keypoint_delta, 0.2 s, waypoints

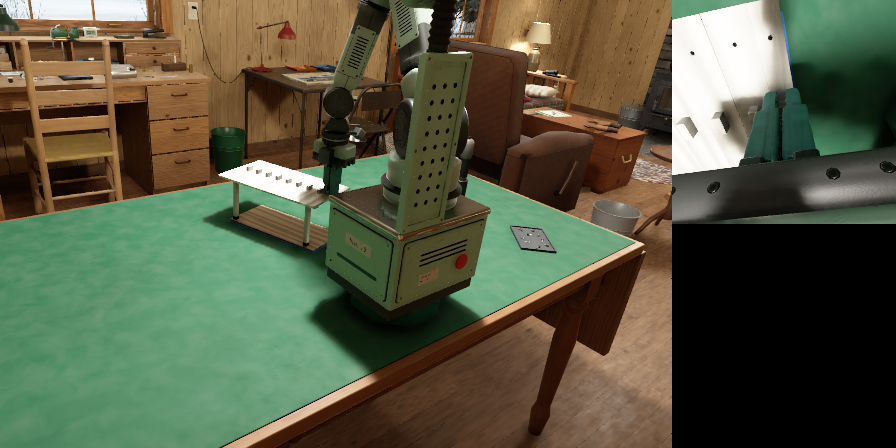R 26 482 1231, 0 100 0, 84 0 -54, 7. Camera 1392, 3 42 90, 100 -8 0

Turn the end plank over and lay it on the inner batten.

R499503501492500505511499491
